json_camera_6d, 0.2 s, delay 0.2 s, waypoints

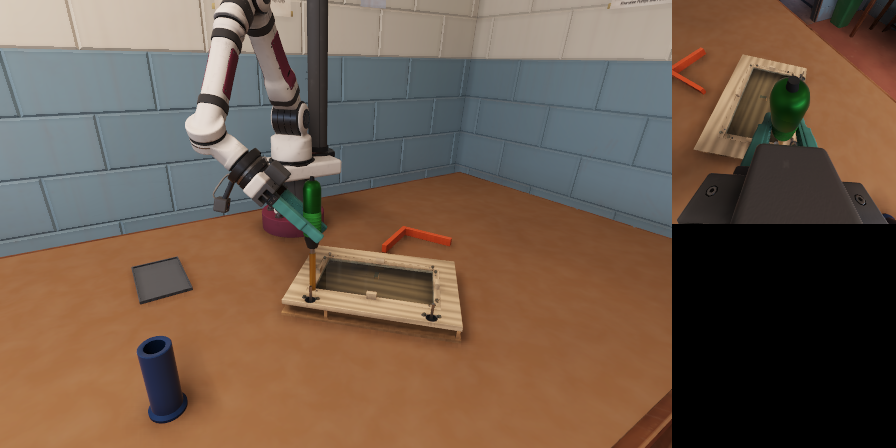R -32 12 648, 73 66 16, -12 36 -93, 31. Camera 426, 2 -91 -40
{"arm": {"position": [-0.032, 0.012, 0.648], "rotation": [0.672, -0.660, -0.336, -0.115, 0.355, -0.928], "gripper": 0.031}}

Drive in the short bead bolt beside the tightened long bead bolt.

{"arm": {"position": [-0.031, 0.009, 0.660], "rotation": [0.682, -0.677, -0.275, -0.113, 0.274, -0.955], "gripper": 0.000}}
